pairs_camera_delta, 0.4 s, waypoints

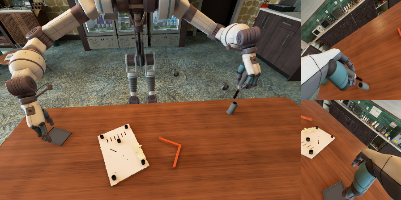R -527 162 708, 3 73 68, 39 62 -69, 60, tips 21 3 153, 22 113 154, 8 54 93. L 527 -91 779, 7 68 73, -25 -70 67, 18, tips 22 -37 153, 35 -76 155, 7 -74 153. Base. Camera 1487, -2 -73 -68

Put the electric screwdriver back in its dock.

R: rotation rx=+0.0 ry=+0.0 rz=+0.0 grip=+1 thumb thumb_x=+0 thumb_y=+0 thumb_z=+0 index index_x=+0 index_y=+1 index_z=+0 middle middle_x=+0 middle_y=+0 middle_z=+0 | L: position x=+38 y=+3 z=+16 rotation rx=+0.2 ry=-2.5 rz=-3.1 grip=-15 thumb thumb_x=+3 thumb_y=-34 thumb_z=-13 index index_x=-4 index_y=+18 index_z=-7 middle middle_x=+0 middle_y=+14 middle_z=-7 | base forward=+0 left=+0 turn_left=+0.0
